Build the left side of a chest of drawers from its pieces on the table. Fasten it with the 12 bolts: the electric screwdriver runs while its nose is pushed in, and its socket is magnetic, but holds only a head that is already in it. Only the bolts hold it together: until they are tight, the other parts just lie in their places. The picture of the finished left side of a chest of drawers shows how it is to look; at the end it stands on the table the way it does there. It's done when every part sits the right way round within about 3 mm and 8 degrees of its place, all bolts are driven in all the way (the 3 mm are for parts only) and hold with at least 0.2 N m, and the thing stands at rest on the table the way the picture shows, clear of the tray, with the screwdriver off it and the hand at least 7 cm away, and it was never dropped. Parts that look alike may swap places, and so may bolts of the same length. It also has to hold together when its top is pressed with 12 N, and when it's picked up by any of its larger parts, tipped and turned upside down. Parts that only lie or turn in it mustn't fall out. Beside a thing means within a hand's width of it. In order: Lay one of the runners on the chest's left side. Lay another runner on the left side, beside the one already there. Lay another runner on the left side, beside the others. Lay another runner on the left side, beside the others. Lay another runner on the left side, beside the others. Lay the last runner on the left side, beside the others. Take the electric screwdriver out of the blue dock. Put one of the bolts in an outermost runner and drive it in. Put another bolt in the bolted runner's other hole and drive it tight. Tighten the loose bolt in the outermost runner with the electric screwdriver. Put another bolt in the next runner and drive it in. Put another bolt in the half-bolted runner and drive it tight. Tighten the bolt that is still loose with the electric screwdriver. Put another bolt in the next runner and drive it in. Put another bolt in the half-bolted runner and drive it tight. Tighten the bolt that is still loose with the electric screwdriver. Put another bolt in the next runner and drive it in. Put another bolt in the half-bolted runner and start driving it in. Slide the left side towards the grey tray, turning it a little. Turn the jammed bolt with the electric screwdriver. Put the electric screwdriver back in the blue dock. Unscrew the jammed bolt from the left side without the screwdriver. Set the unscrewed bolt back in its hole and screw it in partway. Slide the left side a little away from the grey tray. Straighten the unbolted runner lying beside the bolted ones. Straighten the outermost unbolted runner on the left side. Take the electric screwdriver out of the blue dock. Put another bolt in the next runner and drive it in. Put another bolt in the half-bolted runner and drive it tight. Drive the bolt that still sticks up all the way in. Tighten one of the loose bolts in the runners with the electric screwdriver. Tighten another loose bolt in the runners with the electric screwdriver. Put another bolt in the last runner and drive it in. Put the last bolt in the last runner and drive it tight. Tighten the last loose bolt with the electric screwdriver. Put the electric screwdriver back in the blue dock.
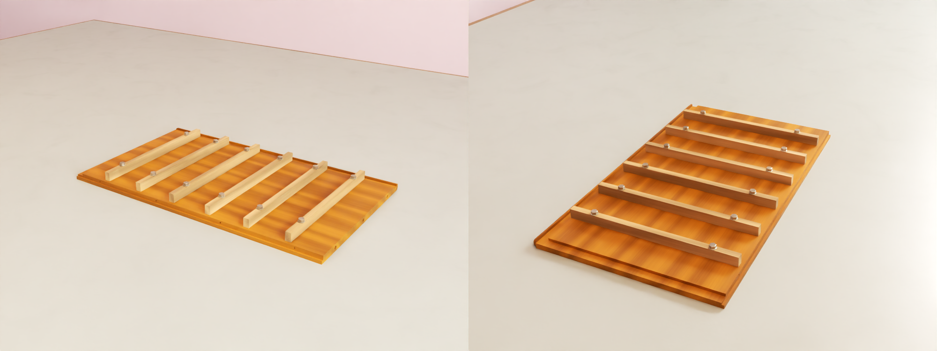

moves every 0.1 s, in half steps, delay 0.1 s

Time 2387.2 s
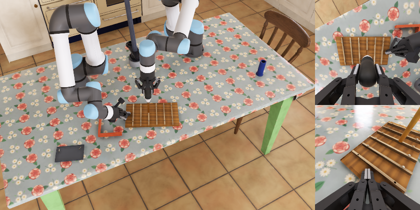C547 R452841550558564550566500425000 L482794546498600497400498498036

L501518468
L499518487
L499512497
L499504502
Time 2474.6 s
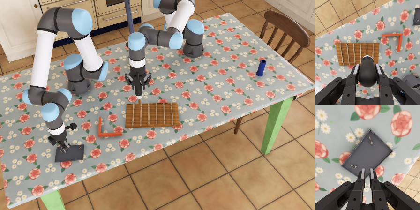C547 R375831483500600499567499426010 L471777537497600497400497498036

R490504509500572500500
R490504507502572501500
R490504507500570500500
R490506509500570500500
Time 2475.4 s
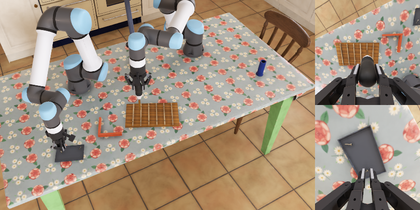C547 R370833486500600499465499406010 L471777537497600497400497498036

R487504510500570500500
R487506510500572500500
R487508510500568500500
R484510511500558500500
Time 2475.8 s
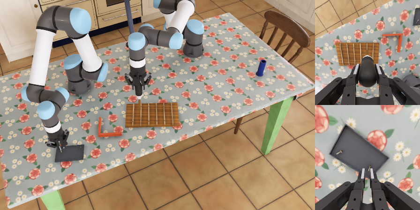C547 R368834488500600499421500438010 L471777537497600497400497498036

R484512511500544500500
R487518510500524500500
R492520508
R497514503
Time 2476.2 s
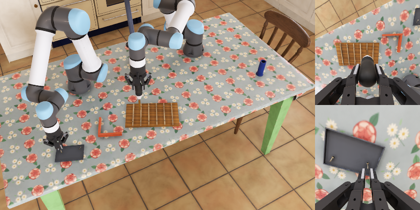C547 R365838490500600499408500461010 L471777537497600497400497498036

R498504499
hold
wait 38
R500502500
R502506501
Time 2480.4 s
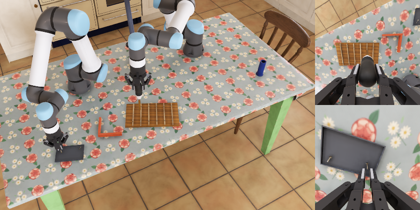C547 R364839491500600499408500461010 L471777537497600497400497498036

R502508501
R500508500
R500510500
R500510500
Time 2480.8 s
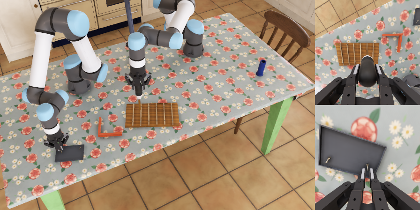C547 R364840491500600499408500461010 L471777537497600497400497498036

R500512500
R500512500
R499510502
hold
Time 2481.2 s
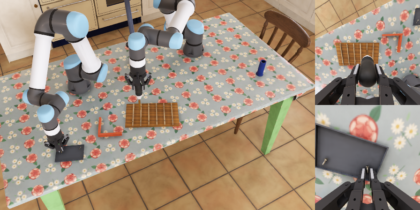C547 R364843491500600499408500461010 L471777537497600497400497498036

R500502500
R500502500502500501497
R500502500500500500509
hold
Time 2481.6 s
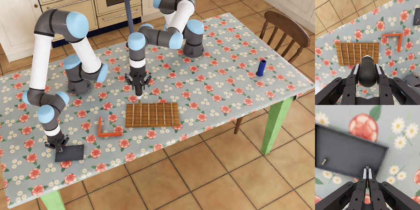C547 R364843491500600500408500461002 L471777537497600497400497498036

R502502501
hold
hold
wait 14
R500502500500500500503
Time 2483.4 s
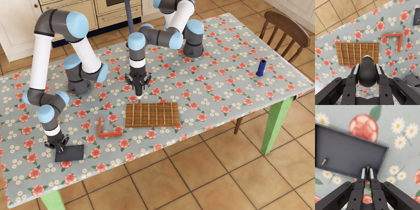C547 R364843491500600499408500461009 L471777537497600497400497498036

R500502500500500500497
hold
R500502500500500500496
R500502500500500500494
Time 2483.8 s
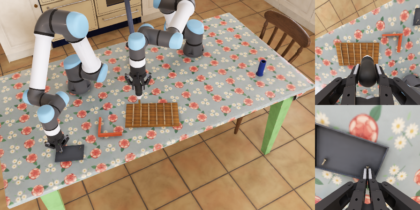C547 R364843491500600499408500461002 L471777537497600497400497498036

hold
R500500500
hold
R500502500
hold
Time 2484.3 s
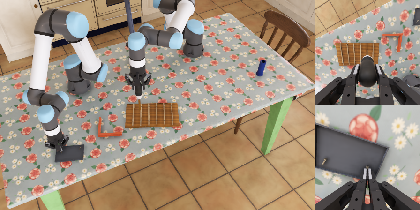C547 R364843491500600499408500461002 L471777537497600497400497498036

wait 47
R500500500
R500490500
R502476501
R515464506496494498500
R534456513491486496500
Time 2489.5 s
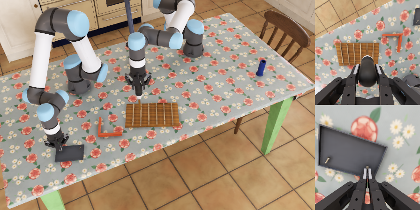C547 R365840491500600499408500461002 L471777537497600497400497498036

R555462520482474490500
R569474526476464485500
R577486529474458480500
R577492529474454475500
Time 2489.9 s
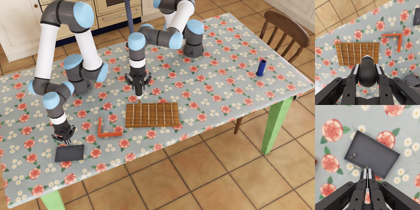C547 R378833496510598485419499441002 L471777537497600497400497498036

R571494527473452471500
R570494529474450469500
R569494528478450466500
R569494528481450463500
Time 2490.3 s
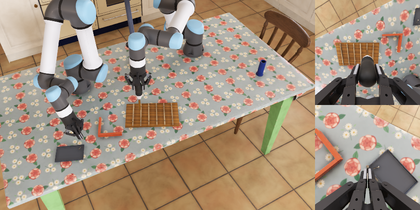C547 R394831502536590476446499416002 L471777537497600497400497498036

R567492527486448461500
R565492526489448460500
R565492526493448457500
R566494529497448457500
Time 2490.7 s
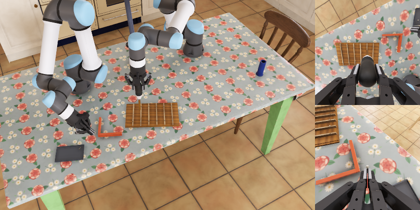C547 R408830508566574487481499402002 L471777537497600497400497498036

R566494529501448457500
R565492531505448459500
R565492531509450460500 L491498500500494500500
R567492532511450461500 L480498500500488500500
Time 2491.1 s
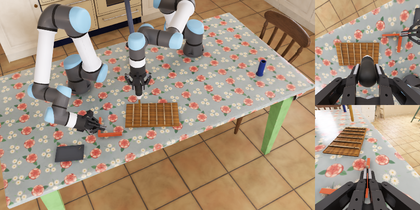C547 R423828515585551517520500402002 L471777537498600497400497497036

R571494533514450463500 L467498501501478498500
R572496536518452464500 L459496499503466499500
R574498539521456468500 L459500499503466499500
R577500545521460472500 L465504500501474498500
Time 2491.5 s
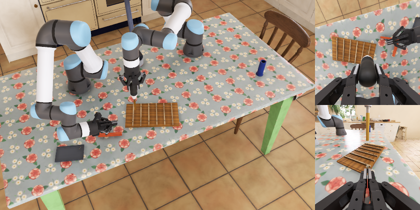C547 R439827523582525551553500415002 L463776537499600498403498477036

R571506547514474482500 L478512501500486500500
R565512546508488491500 L491518500
R547512536 L498520499
R531510524 L498518499
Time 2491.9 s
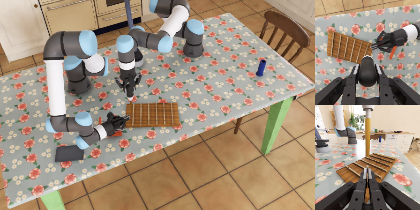C547 R454829533574512566566500425002 L459780537499600498405499469036

R515506511 L500512500
hold
R500500500
hold
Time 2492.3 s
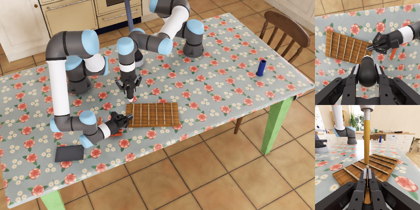C547 R457830535575511566566500425002 L459782537499600498405499469036

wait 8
L501500498
L502502496
L502504496
L500504500
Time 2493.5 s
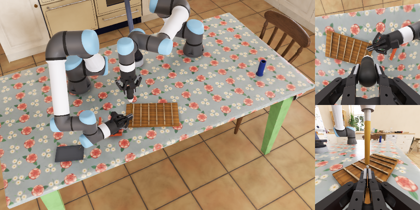C547 R457830535575511566566500425002 L459783537499600498405499469036

L500504500
L500502500
L500502500
L500502500
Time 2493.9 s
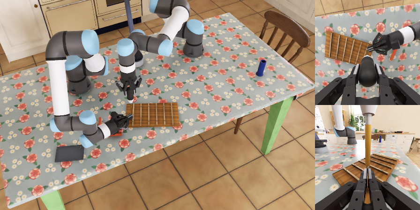C547 R457830535575511566566500425002 L459784537499600498405499469036

hold
L500502500
hold
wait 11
L500500500500490500500
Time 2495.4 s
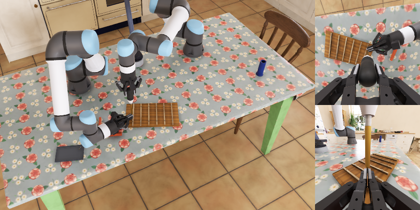C547 R457830535575512565566500425002 L459784537499600498405499469036

L499500502500478500500
L497500501500470500500
L498500499500468500500
L498500499500470500500
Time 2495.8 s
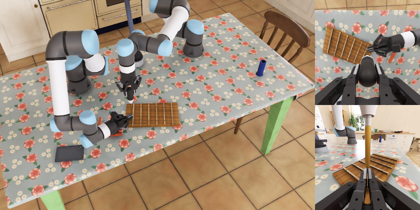C547 R457830535575512566566500425002 L459784537500600498410499456036

L501500498500468500500
L501500498500468500500
L503500499499468502500
L500500500500468500500
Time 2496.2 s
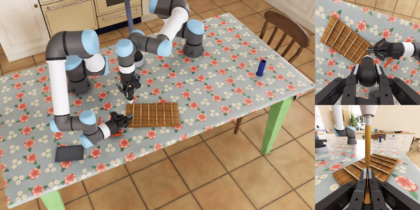C547 R457830535575512565566500425002 L459784537500600498424499435036

L500500500500470500500
L499500502498494499500
L499500502498532499500
L498500499500558500500
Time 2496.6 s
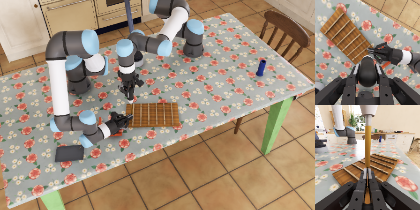C547 R457830535575512566566500425002 L459784537501600498436499423036

L499498497500564500500
L500500500500564500500
L500500500500564500500
L500498500500564500500
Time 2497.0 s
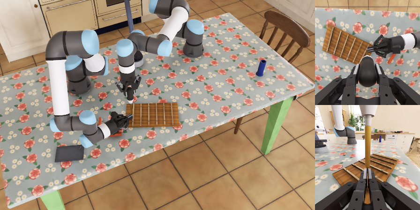C547 R457830535575512565566500425002 L459784537500600498408499460036

L500496500500562500500
L500498500500564500500
L500500500500564500500
L501500498500538500500
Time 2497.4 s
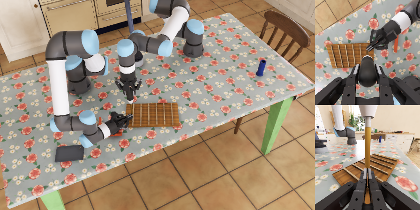C547 R457829535575511565566500425001 L459785537499600498400499508036

L501502498500502500500
L500502500500480500500
L500500500498472499500
L500500500498472499500
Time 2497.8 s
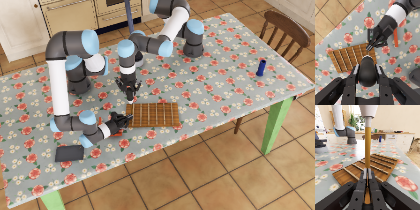C547 R457830535575512566566500425001 L459785537498600499402499518036

L500500500500472500500
L500500500500480500500
L499500497497492501500
hold
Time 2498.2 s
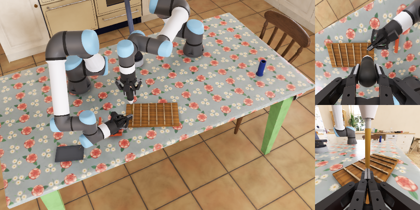C547 R457830535575512566566500425000 L459785537500600499400500499036

R500500500 L500498500500500500500
hold
hold
hold
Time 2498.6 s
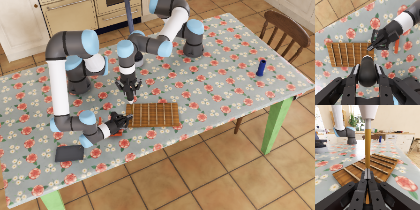C547 R457830535575511566566500425000 L459785537500600499400500498036

hold
hold
hold
hold
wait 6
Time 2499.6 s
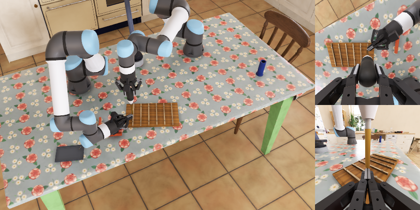C547 R457830535575511566566500425000 L459785537500600499400500498036

hold
R500500500500500500514
R500500500500500500513
hold
hold
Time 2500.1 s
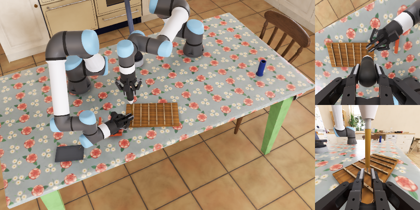C547 R457830535575511566566500425012 L459785537500600499400500498036

hold
hold
R497500497
R487498490
R480498491497502503500
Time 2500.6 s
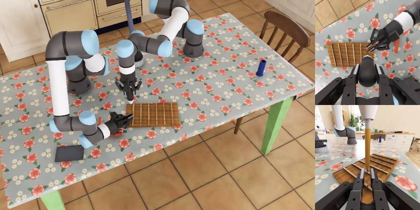C547 R456830534575511566566500425013 L459785537500600499400500498036

R479502508491508511500
R481506529484516521500
R489508545478522530500
R498508554476524535487 L500502500
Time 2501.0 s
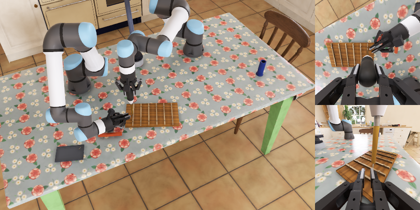C547 R452831537578525558559501420013 L459785537500600499400500498036

R500510555475526537500 L497514501
R500514550477526538500 L497526501
R500526544479524537500 L497536501
R500534535484520530500 L498538499
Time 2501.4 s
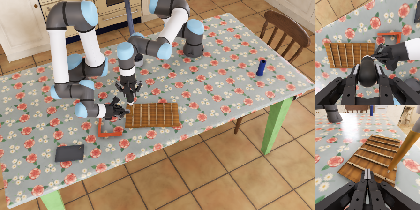C547 R452834549576553537543501410000 L459790537500600499400500498036

R500534520491512520500 L500532500
R499530506496506509500 L502518501
R499524502 L500506500
R500516500 L500500500
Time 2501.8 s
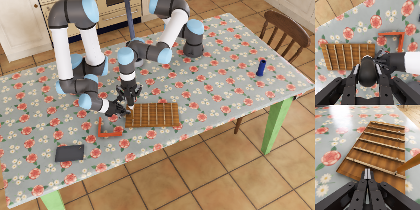C547 R451841552572564528536501407000 L459796537500600499400500498036

R500508500497500501500
hold
hold
hold
hold
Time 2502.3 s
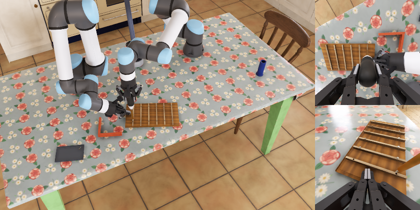C547 R451841552572564528536500407000 L459796537500600499400500498036

hold
hold
hold
hold
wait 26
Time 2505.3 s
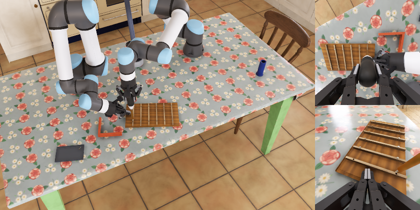C547 R451841552572564528536500407000 L459796537500600499400500498036

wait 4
L499500497
L498502495
L498502495
L499502497
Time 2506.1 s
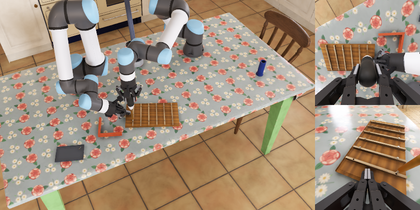C547 R451841552572564528536500407000 L459796536500600499400500498036

L500504500
L500504500
L500502500
L500502500
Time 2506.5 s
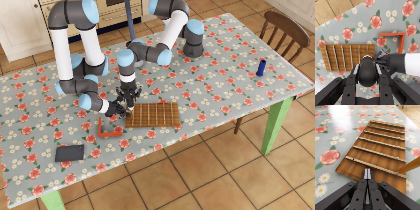C547 R451841552572564528536500407000 L459797536500600499400500498036

L500504500
L500506500
L500506500
L501506498
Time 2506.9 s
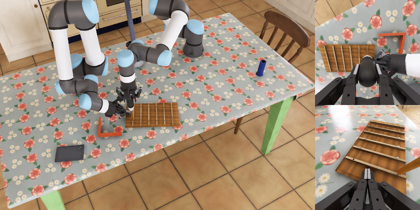C547 R451841552572564528536500407000 L459799536500600499400500498036

L500504500
L502502501
L500502500
hold
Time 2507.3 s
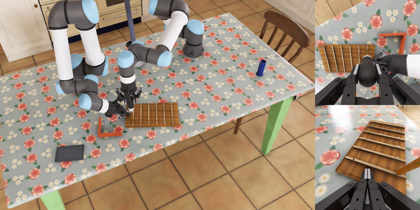C547 R451841552572564527536500407000 L459800536500600499400500498036

hold
L501502498
hold
L503500499
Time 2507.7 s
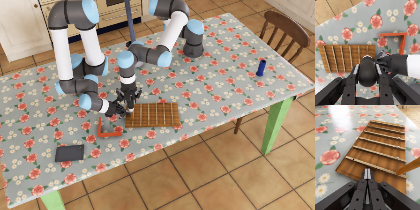C547 R451841552572564527536500407000 L459800536500600499400500498036

L502500501
L501500503
L498500504
hold
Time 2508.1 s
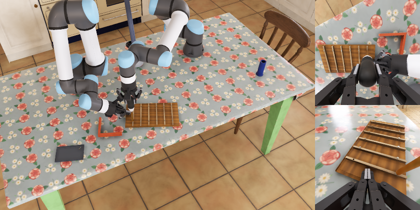C547 R451841552572564527536500407000 L459800536499600499400499498036

L497500501
L496500498
L497502497
L499500497
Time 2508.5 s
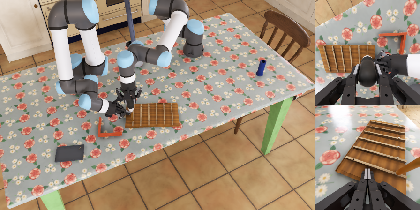C547 R451841552572564527536500407000 L458800536500600499400500498036

L501500498
L503500499
hold
L500500500
